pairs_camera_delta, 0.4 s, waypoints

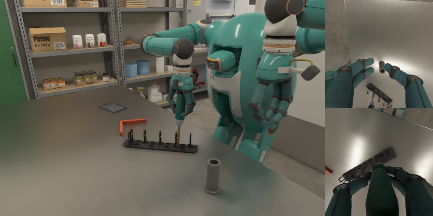R 66 13 898, -3 93 38, 78 25 -57, 26, tips 0 -22 144, 12 21 146, -12 21 146. L 240 22 537, 2 93 36, -85 20 -48, 22, tips 0 20 145, 12 -19 147, -12 -18 146. Base. Camera 1259, -2 -93 -36

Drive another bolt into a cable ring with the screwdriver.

R: position x=+0 y=+2 z=+2 grip=-14 thumb thumb_x=+0 thumb_y=+25 thumb_z=-12 index index_x=+0 index_y=-20 index_z=-8 middle middle_x=+0 middle_y=-19 middle_z=-7 | L: position x=+0 y=+0 z=+0 grip=+1 thumb thumb_x=+0 thumb_y=-1 thumb_z=+0 index index_x=+0 index_y=+0 index_z=+0 middle middle_x=+0 middle_y=+0 middle_z=+0 | base forward=+0 left=+0 turn_left=+0.0
